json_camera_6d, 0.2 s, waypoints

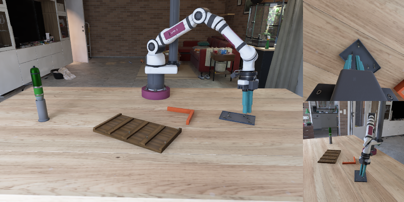R 428 42 963, 4 98 18, -94 10 -32, 12. Camera 410, 0 -94 -34
{"arm": {"position": [0.428, 0.042, 0.963], "rotation": [0.328, 0.155, -0.932, -0.944, 0.100, -0.315], "gripper": 0.012}}

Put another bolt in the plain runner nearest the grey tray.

{"arm": {"position": [0.431, 0.052, 0.967], "rotation": [0.325, 0.151, -0.933, -0.944, 0.111, -0.311], "gripper": 0.022}}
